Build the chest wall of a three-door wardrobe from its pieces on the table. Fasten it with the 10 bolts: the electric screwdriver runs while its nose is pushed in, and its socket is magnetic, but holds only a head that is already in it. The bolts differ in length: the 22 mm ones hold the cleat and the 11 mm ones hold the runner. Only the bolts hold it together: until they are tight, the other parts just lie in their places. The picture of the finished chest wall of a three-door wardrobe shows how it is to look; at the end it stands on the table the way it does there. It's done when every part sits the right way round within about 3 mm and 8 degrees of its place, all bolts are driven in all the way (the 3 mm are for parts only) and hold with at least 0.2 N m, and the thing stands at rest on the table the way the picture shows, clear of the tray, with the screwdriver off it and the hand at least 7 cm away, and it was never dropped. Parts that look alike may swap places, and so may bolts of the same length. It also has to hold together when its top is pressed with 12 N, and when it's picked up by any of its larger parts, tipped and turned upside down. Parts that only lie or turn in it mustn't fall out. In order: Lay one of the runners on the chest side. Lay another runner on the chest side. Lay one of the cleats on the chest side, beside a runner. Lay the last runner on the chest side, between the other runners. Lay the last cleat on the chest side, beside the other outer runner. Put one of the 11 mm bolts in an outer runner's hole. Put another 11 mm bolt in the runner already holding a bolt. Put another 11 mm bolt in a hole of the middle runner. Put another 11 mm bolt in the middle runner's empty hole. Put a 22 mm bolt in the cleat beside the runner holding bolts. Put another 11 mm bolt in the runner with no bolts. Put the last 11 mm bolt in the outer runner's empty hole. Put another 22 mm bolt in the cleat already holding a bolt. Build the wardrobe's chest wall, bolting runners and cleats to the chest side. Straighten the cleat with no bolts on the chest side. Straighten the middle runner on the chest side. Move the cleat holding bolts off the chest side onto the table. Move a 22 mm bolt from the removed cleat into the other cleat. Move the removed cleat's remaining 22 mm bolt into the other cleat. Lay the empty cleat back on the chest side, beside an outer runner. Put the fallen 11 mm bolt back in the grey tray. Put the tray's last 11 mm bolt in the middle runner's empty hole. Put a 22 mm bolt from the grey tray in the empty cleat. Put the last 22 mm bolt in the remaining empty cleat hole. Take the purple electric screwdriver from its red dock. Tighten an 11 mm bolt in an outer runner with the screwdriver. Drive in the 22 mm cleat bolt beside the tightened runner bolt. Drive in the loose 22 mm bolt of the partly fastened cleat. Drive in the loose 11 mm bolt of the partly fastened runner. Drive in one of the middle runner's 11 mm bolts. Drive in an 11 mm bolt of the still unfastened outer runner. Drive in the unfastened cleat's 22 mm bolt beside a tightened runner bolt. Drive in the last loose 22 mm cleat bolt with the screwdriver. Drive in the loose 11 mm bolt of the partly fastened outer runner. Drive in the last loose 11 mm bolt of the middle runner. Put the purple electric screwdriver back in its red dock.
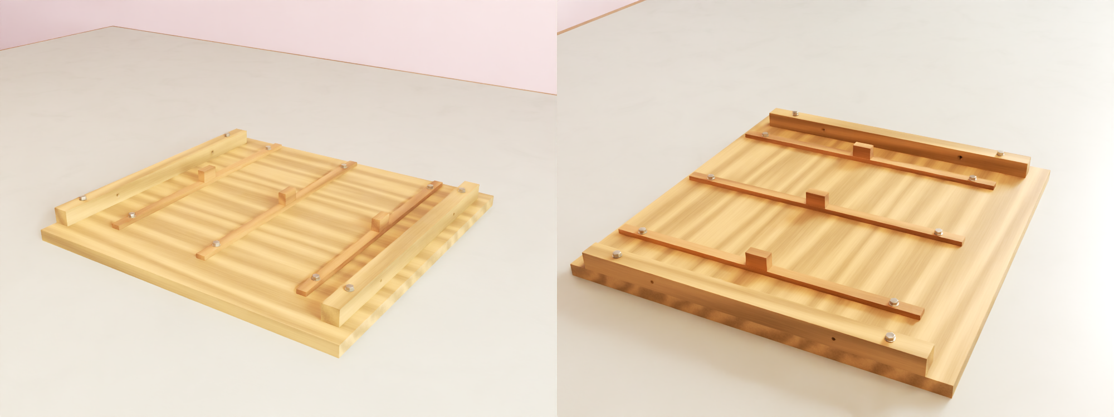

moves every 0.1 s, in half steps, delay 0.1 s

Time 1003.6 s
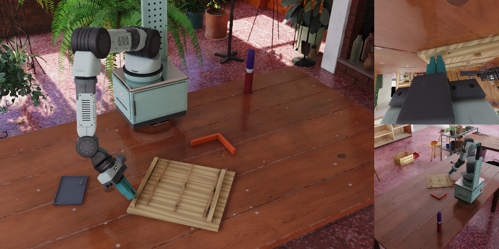C532 R458757541561577481530500596006e425639588

hold
hold
hold
hold
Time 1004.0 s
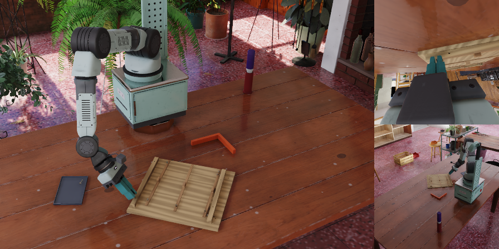C532 R458757541561577481530500596006e425639588

hold
hold
hold
hold
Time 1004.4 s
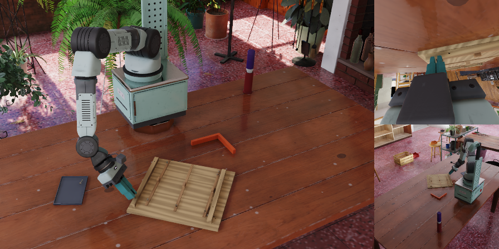C532 R458757541561577481530500596006e425639588

hold
hold
hold
hold
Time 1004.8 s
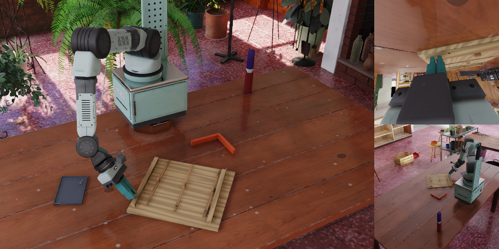C532 R458757541561577481530500596006e425639588

hold
hold
hold
hold
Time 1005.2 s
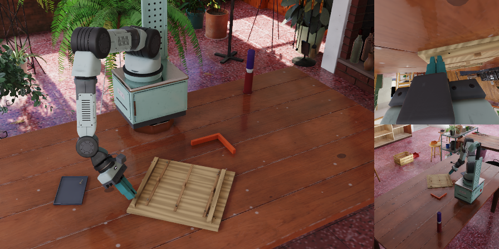C532 R458757541561577481530500596006e425639588

hold
hold
hold
hold
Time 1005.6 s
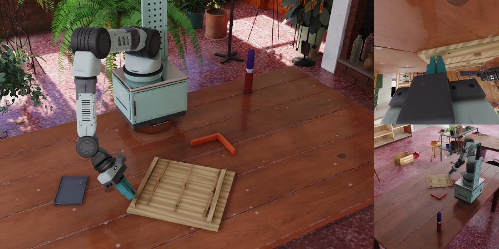C532 R458757541561577481530500596006e425639588

hold
hold
hold
hold
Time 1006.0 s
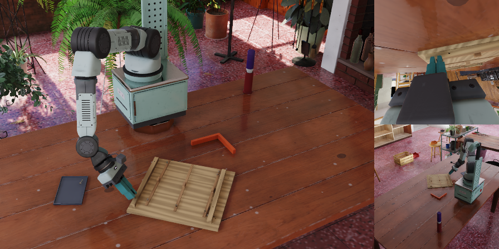C532 R458757541561577481530500596006e425639588

hold
hold
hold
hold
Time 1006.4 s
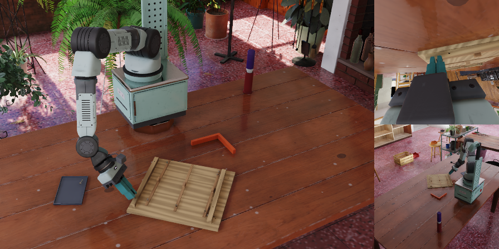C532 R458757541561577481530500596006e425639588

hold
hold
hold
hold
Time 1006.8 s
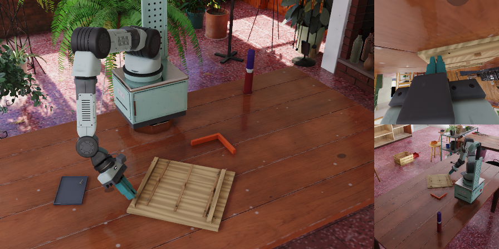C532 R458757541561577481530500596006e425639588

hold
hold
R500498500
R500496498
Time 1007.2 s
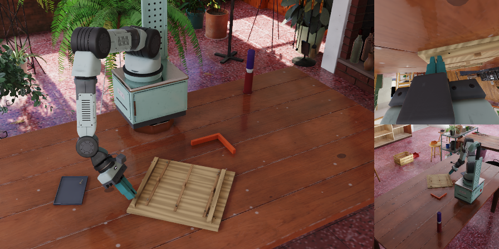C532 R458757541561577481530500596006e425639588

R500494498
R502492500
R500492502
R500492500
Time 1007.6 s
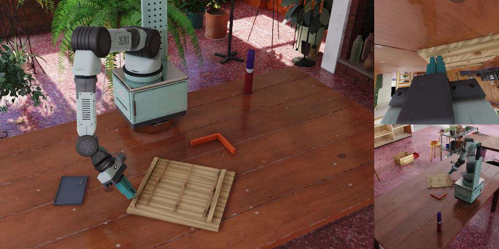C532 R458756541561577481530500596006e425638588

R500492500
R502490500
R500490502
R500492502
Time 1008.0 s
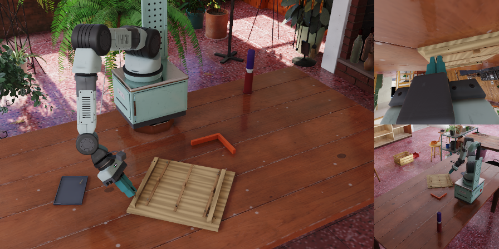C532 R458754541561577481530500596006e426636589

R500496500
hold
R500500500
hold
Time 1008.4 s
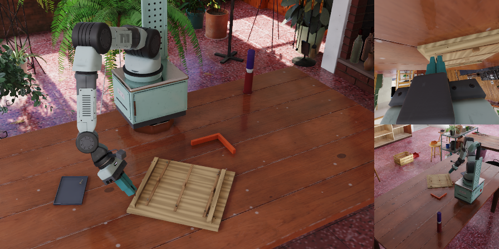C532 R458753541561577481530500596006e426635589

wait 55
R500494500
R500482500
R492472505500504504500
R480466507503510512500
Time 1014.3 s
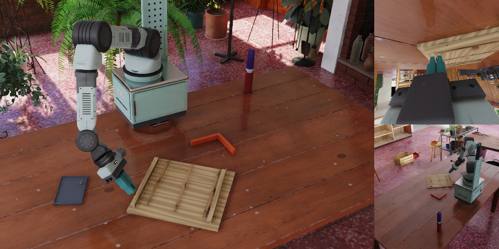C532 R458751541561577481530500595006e426634590

R469470512507516520500
R463478513512520525500
R461486513514522527500
R459494511514522527500
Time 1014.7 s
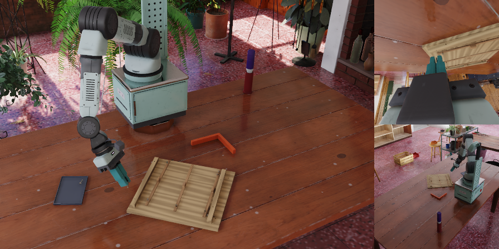C532 R451745543546586479541500591006e431624593

R459498511514522527500
R457500511516524527500
R457500513518524527500
R457500513518522525500
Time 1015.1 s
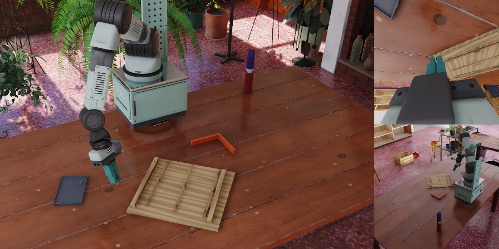C532 R442745546525595483556499583006e443619593

R459500511520522525500
R457504511522524525500
R457506509522524523500
R457508509522522523500
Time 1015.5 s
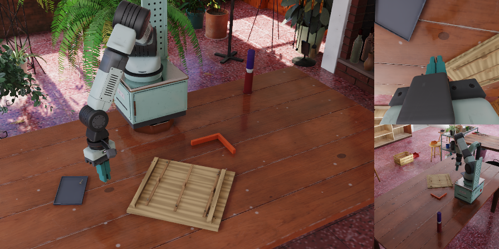C532 R433745548507600495570499572006e458621591

R457508509521522521500
R459508511523522520500
R459508513525524518500
R459510513525524518500
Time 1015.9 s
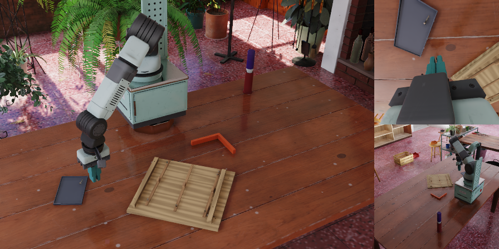C532 R424746550492599511580499559006e468630586

R457510513525522516500
R457512513527522516500
R457512511527524514500
R457512511527524512500
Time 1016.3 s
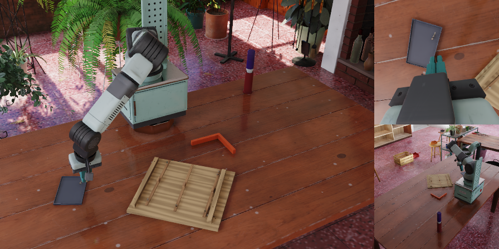C532 R415748553484593532590500545006e471643581

R457512513529522510500
R457516515529522510500
R459520515529524510500
R457520515529524508500
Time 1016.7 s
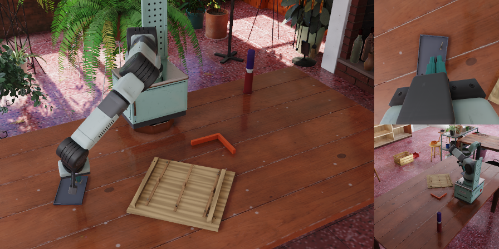C532 R406751556484583553596500529006e464659577

R459524513528522506500
R465530509524518504500
R476532508518514503500
R488532507510508501500
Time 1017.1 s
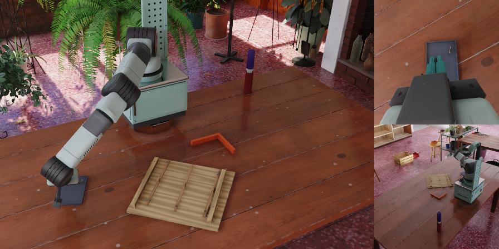C532 R398756558490571570599500514006e448677577

R498524502
hold
hold
hold
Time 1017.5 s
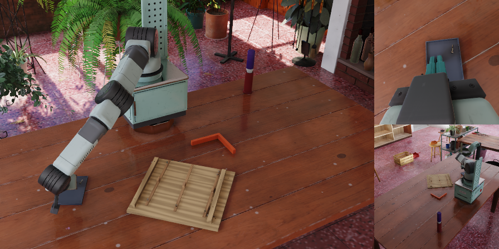C532 R397760559491569572599500512006e441685579

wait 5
R500502500
hold
R500502500
hold
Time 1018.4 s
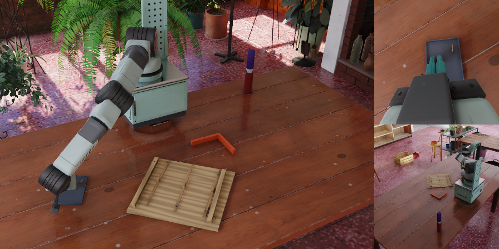C532 R397760558491569572599500512006e441685579

R500502500
hold
R500502500
R500502500
R500504500
hold
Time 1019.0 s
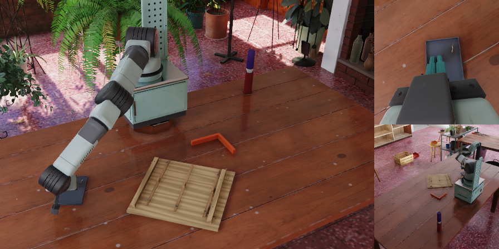C532 R397761558491569572599500512006e441685579

hold
R500502500
hold
hold
hold
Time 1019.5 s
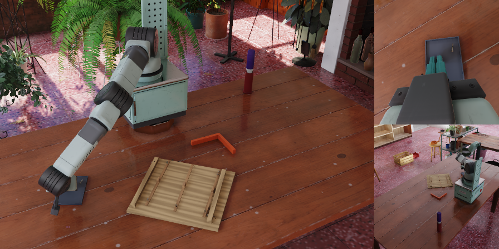C532 R397761558491569572599500512006e441686579

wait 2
Re488492501
Re488492501
Re490492501
hold
